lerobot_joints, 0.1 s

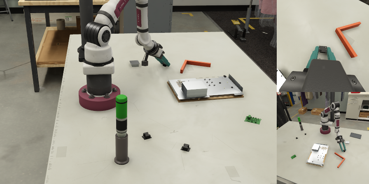R joints -48 49 126 19 -47 11, 332 337 777, 53 47 -70, 66 -75 0, 29. Camera 1 -1324 1496, 11 88 -47, 99 -11 2
{"j1.pos": -47.9, "j2.pos": 48.9, "j3.pos": 126.0, "j4.pos": 19.2, "j5.pos": -46.9, "j6.pos": 11.1, "grip.pos": 36}

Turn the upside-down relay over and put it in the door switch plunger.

{"j1.pos": -47.7, "j2.pos": 47.3, "j3.pos": 126.3, "j4.pos": 18.7, "j5.pos": -44.9, "j6.pos": 10.9, "grip.pos": 26}
